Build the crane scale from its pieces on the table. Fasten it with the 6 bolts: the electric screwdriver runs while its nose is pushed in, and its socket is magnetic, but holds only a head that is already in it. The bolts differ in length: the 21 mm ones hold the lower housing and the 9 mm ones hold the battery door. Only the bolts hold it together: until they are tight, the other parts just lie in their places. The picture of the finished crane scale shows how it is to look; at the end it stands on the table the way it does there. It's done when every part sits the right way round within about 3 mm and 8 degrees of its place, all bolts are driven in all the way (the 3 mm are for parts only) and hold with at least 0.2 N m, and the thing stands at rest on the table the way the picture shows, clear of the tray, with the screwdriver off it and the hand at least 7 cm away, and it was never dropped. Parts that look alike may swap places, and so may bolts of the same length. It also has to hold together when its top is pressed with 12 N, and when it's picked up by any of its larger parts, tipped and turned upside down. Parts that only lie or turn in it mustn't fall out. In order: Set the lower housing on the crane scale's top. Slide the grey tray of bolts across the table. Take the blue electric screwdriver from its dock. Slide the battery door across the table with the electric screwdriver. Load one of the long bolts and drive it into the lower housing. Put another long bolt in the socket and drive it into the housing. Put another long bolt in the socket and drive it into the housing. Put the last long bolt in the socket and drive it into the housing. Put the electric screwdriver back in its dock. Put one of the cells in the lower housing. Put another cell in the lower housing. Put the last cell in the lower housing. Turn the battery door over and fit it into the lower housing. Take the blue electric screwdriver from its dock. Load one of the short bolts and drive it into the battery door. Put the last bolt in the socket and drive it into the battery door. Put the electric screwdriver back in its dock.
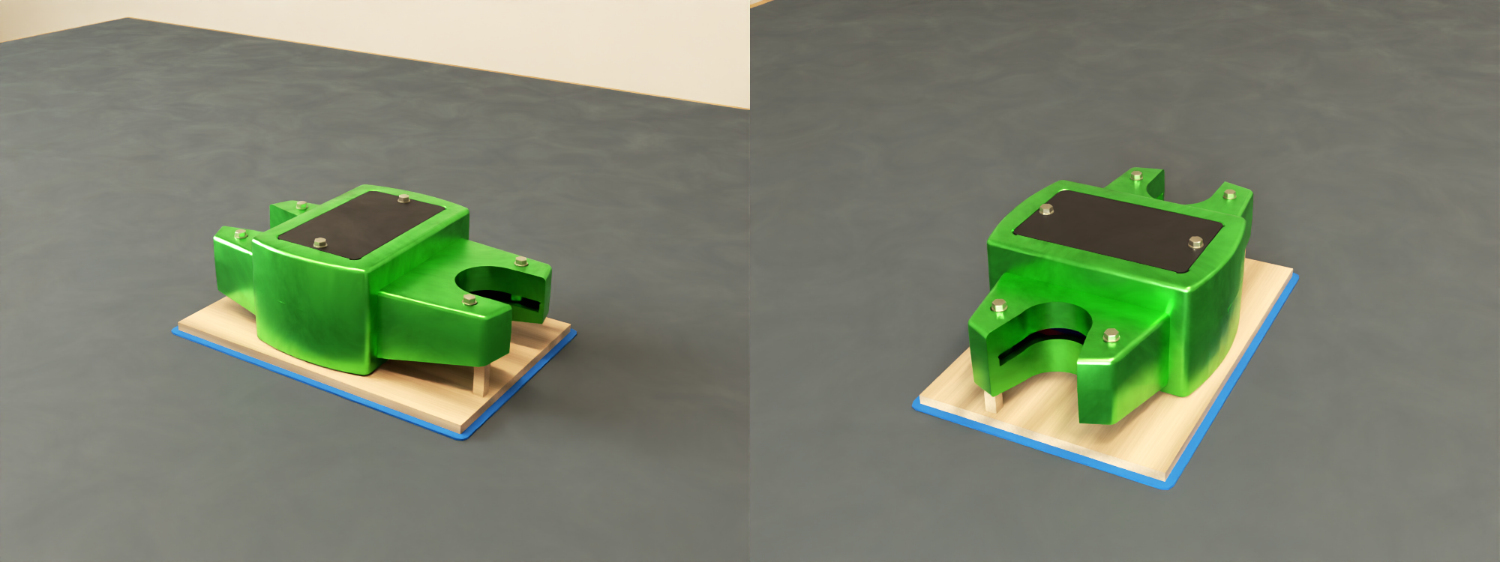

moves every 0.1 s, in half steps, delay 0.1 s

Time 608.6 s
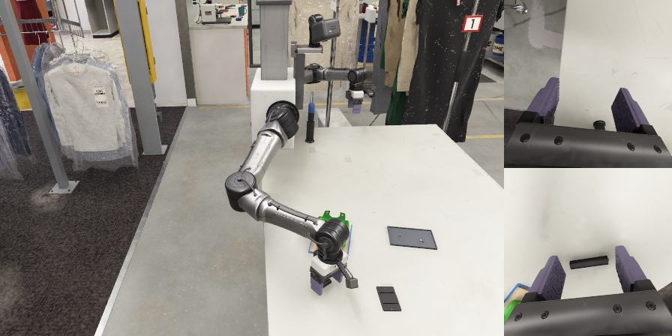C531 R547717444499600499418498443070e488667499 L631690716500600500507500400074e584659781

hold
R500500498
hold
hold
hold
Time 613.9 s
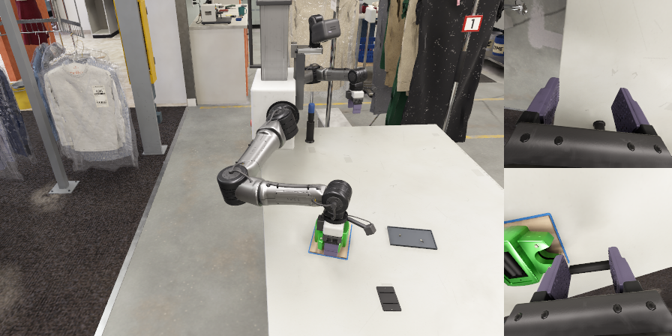C531 R554696463500600498475498403054e482661501 L631690716500600500507500400074e584659781

R515484558502436500500
R513490558502434500500
R513494558500434500500e496502502
R513500556500434500500
R513504556500436500500
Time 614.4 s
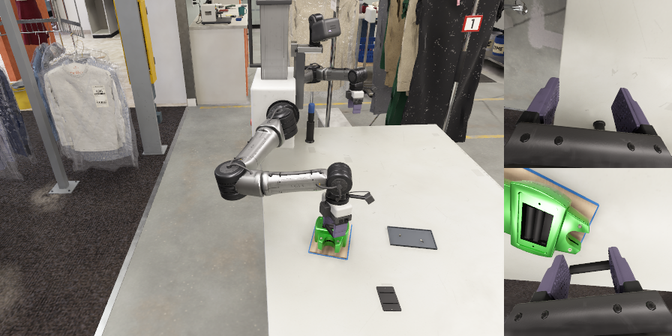C531 R559692479501600499535499406054e481658501 L631690716500600500507500400074e584659781

R513508556502436500500e500502500
R511512556502436500500
R509512554500434500500
R507512554500436500500e502502498
R508518546500448500500
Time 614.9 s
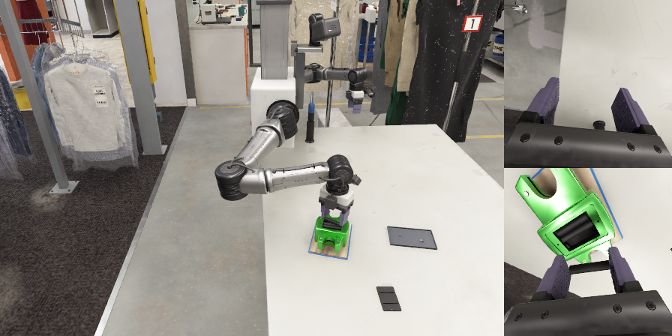C531 R562694494501600500582499442054e481657501 L632690716500600500507500400074e584659781

R506524534500462500500
R504518518502478500500
hold
hold
hold
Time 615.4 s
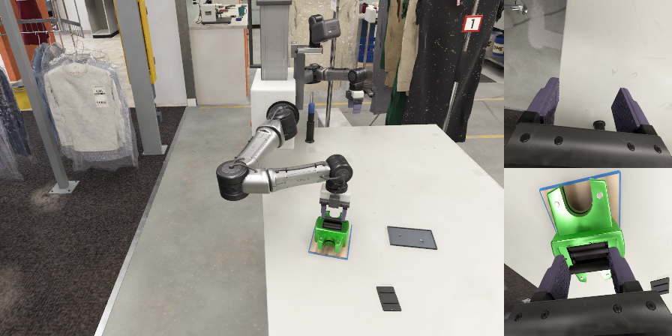C531 R564698502501600501595499469054e482657501 L632690716500600500507500400074e584659781

hold
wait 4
R500502498
R498512492498500500500
R494520486
R494524486
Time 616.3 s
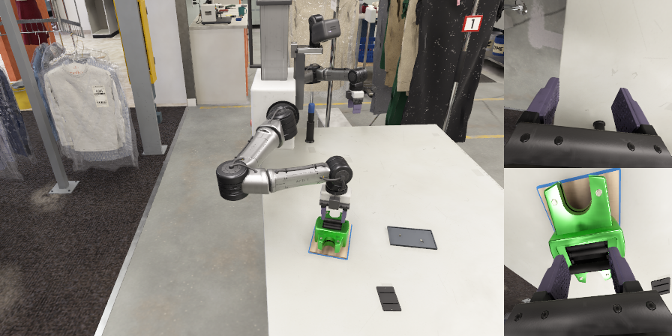C531 R563700500501600500595499469054e481657501 L632690716500600500507500400074e584659781

R496522488
R498514494
Re498508502
hold
hold
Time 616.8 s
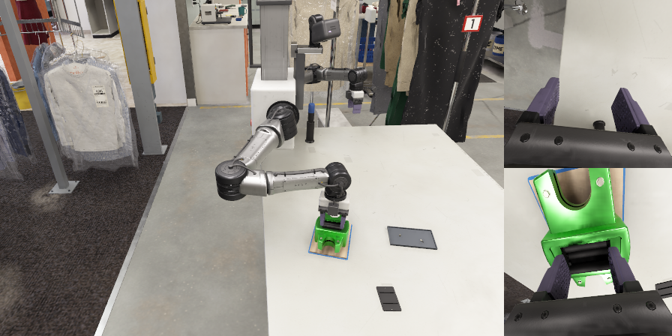C531 R563703498501600500595499469054e480658501 L632690716500600500507500400074e584659781

hold
hold
R502504500
R500508500
R500510500
R500510500
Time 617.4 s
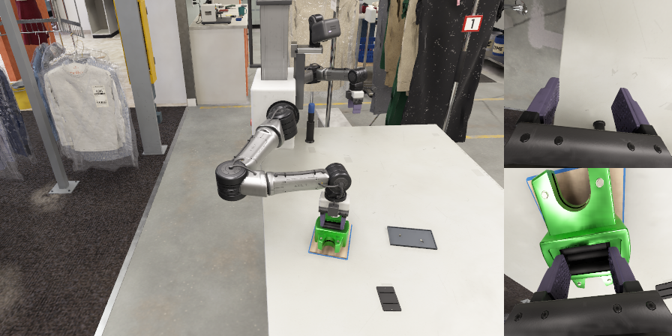C531 R563704498501600500595499469054e480658501 L632690716500600500507500400074e584659781

R500510500
R500500500
hold
hold
hold
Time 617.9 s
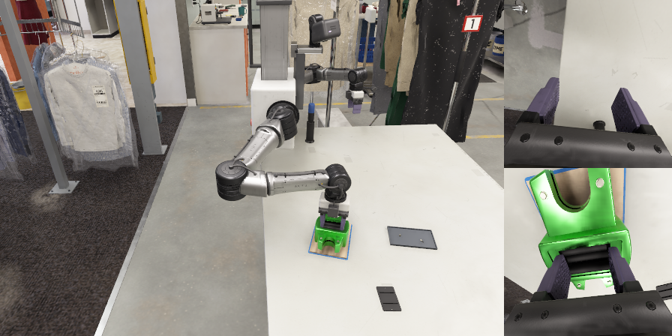C531 R563705498501600500595499469054e480658501 L631690716500600500507500400074e584659781

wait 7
R498500500
hold
R496500502
hold
R498500502500500498514
R498500500502500500506
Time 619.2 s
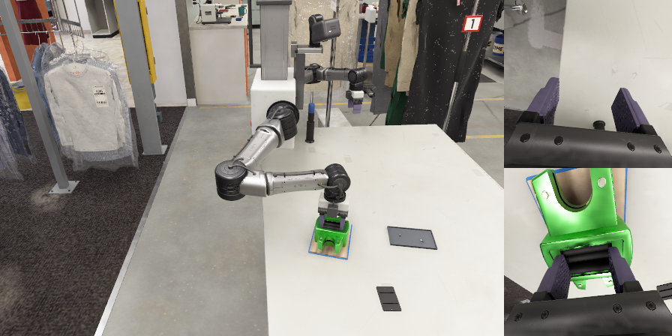C531 R562705498501600500595499469054e480658502 L632690716500600500507500400074e584659781

hold
R500500500500500500500
hold
hold
hold
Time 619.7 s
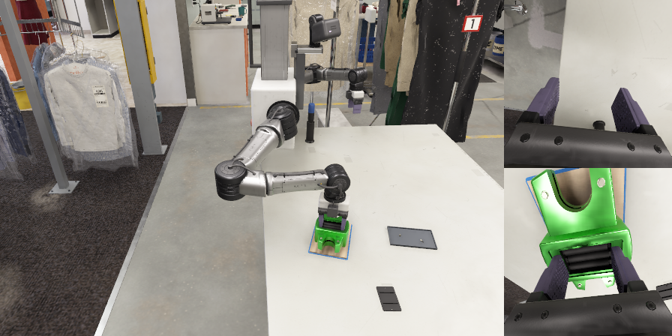C531 R562705498502600500595498469060e480658502 L632690716500600500507500400074e584659781

R500500500
hold
hold
hold
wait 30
R500492500500500500520
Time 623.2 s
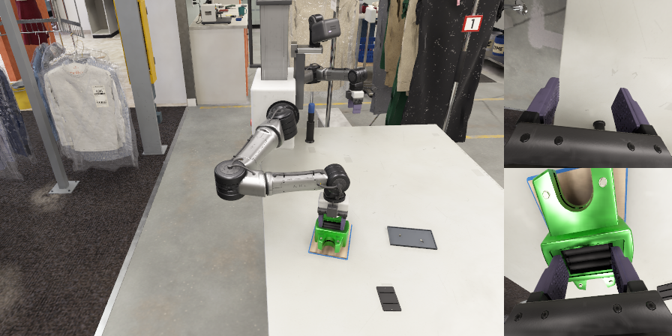C531 R562705499502600500595498469060e480658502 L631690716500600500507500400074e584659781

R502466498500502500500
R506448486498508500500
R520450456496524502500e528496484
R533460428496540504500
R541470414496548504500
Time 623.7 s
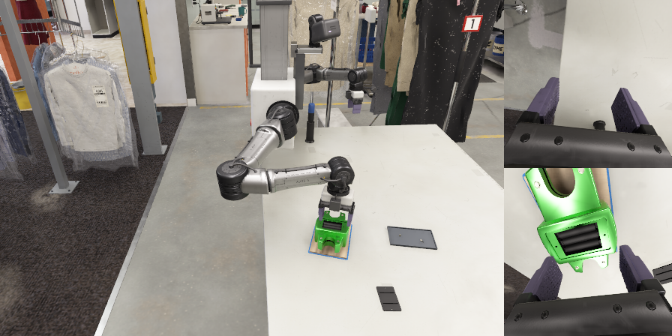C531 R565696493501600498591499458080e482657500 L631690716500600500507500400074e584659781

R543478410494552504500
R543486408494554504500e562488475
R541492408494554504500
R541500408494554506500
R541510408494554506500
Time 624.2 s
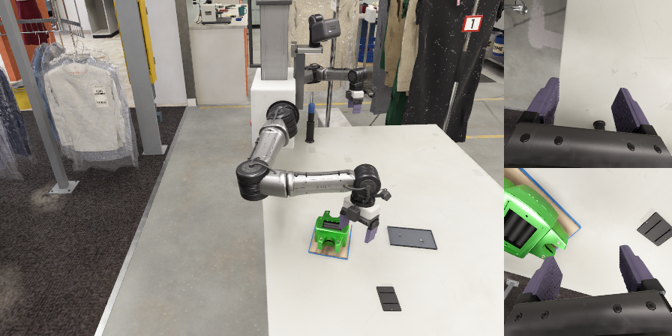C531 R575691469495600495561499421080e498653494 L631690716500600500507500400074e584659781

R543520408494552506500
R541528410496550506500
R539534412496550508500
R539538414496550508500
R537542418498548506500
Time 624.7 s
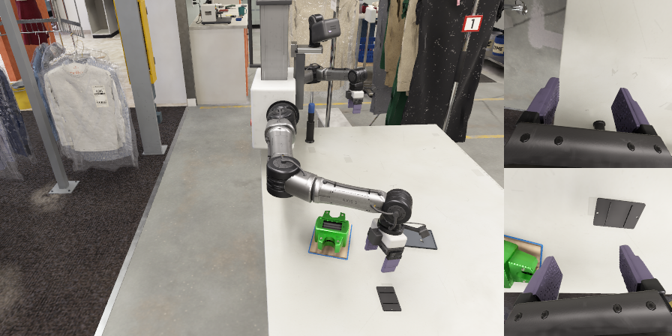C531 R585697445487599497519499402080e519648489 L631690716500600500507500400074e584659781

R533546430498542504500
R518552456498526504500
R506548482498510502500
R498530496
R498510498498500500500
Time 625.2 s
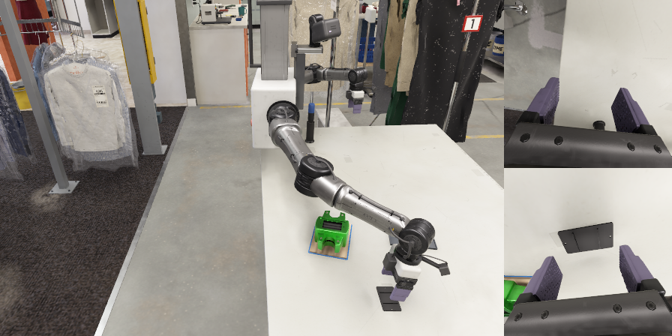C531 R591709433483599500494499400080e542649490 L632690716500600500507500400074e584659781

hold
hold
hold
hold
hold
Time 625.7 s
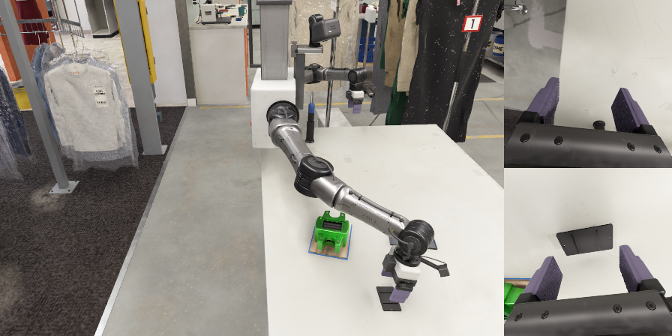C531 R591709433483599500494499400080e542650490 L632690716500600500507500400074e584659781

hold
hold
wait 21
R500508500500500496495
R498522500498500484500
R498532502498500478495
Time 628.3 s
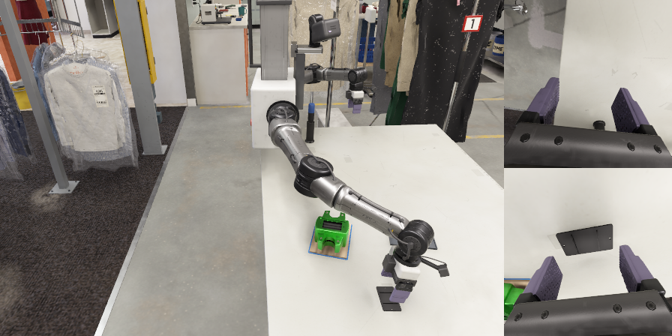C531 R591709433484599500494499400080e542650490 L632690716500600500507500400074e584659781

R496536502498500478500
R500532502500500482495
R500526500500500490500
R502516500500500496495
R502508500
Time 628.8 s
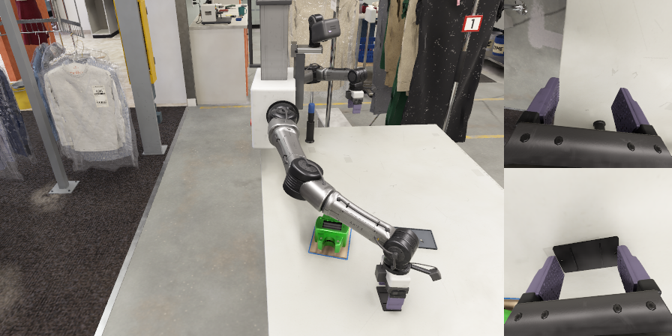C531 R591718433500600499494499400075e534651489 L631690716500600500507500400074e584659781

hold
R498500500500500500495
hold
R500500500500500500495
hold
